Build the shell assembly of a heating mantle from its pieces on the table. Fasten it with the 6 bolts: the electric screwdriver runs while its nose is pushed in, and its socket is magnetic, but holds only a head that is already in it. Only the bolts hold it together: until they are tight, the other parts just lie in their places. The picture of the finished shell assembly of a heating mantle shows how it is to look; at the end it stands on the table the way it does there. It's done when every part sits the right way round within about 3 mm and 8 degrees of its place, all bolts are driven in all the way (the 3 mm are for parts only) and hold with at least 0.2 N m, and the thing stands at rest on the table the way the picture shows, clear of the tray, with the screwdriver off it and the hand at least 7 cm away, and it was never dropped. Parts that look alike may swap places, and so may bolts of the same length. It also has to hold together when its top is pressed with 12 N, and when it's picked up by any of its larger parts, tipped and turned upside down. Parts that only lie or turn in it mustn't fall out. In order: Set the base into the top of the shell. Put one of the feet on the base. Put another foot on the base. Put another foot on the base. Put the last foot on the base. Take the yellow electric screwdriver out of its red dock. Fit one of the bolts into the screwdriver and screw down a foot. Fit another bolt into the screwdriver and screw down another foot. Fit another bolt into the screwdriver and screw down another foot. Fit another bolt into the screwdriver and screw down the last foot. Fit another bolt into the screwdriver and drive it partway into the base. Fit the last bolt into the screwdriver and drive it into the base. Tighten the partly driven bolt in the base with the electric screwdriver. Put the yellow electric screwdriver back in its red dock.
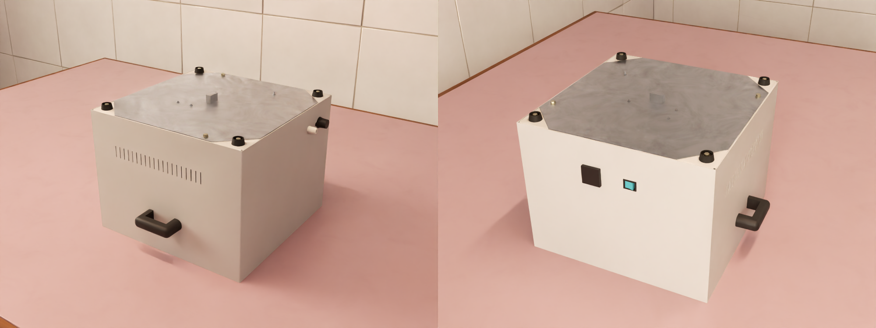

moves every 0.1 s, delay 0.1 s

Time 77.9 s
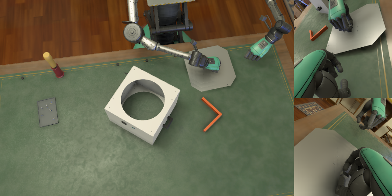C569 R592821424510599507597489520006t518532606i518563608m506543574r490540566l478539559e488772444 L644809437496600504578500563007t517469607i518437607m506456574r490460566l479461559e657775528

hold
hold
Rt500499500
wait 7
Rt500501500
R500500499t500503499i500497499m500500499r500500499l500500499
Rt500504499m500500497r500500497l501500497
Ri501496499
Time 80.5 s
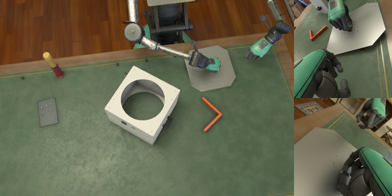C569 R592821423510599507597489520000t518537605i519557606m507544564r490541558l478541552e488772445 L644809437496600504578500563007t517469607i518437607m506456574r490460566l479461559e657776528

hold
hold
Ri500498500r500501500
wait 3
Ri500497499
hold
hold
R500502500
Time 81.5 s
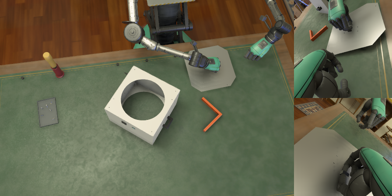C569 R592821423510599507597489520000t518537605i519557607m507544564r490543558l478541552e488772444 L644809437496600504578500563007t517469607i518437607m506456574r490460566l479461559e657776528

hold
hold
hold
hold
hold
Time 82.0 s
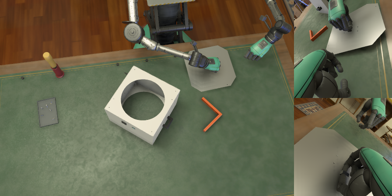C569 R592821423510599507597489520000t518537605i519557607m507544565r490543558l478541552e488772445 L644809437496600504578500563007t517469607i518437607m506456574r490460566l479461559e657776528

hold
hold
Rt501505499i501496498m500500501
Rt501510495i502491495r500500501l501499501
Rt502516491i503485491r500499500l501500500
Rt502517490i503485490m500500499r500500499
Rl500501499
Ri503484490m500501498r500501498
Rl500500499
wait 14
R500501500
R500495500 L496496497501498502500
R500486500 L490490493502496505500
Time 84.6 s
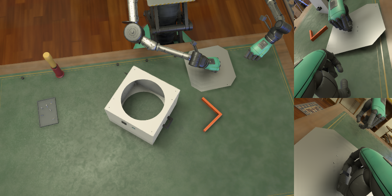C569 R592821423510599507597489520000t518538605i519556607m507545563r490543556l478542551e488772444 L644809436496600504578500563007t517469607i518437607m506456574r490460566l479461559e657776528

R497470498500504500500 L480480486503493509500
R492458495500509501500i504484488 L471471481504490513500i500501501
R486456491500515501500 L466466478506489515500t500498499i500502500
R484462489500518501500 L465466478507490516500t501494497i501505498m500500497r500500498l500499498
